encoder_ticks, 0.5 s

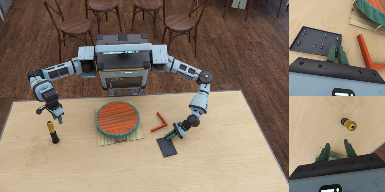R joints 114 71 -69 106 -86 108 -100, 456 -414 247, -1 0 -100, -71 -71 1, 44. L joints 88 70 -91 96 143 -42 86, 474 277 22, 17 -81 -57, -98 -20 0, 11. Torso joints 390. Base. Camera 1505 -17 1495, -70 8 -71, 9 100 3
3349,2859,1265,3255,1068,3271,911,44,3051,2840,1015,3136,3677,1573,3024,11,390,0,0,2048

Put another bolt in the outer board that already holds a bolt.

3349,2859,1265,3255,1068,3271,911,44,3051,2832,1017,3123,3677,1566,3024,11,390,0,0,2048
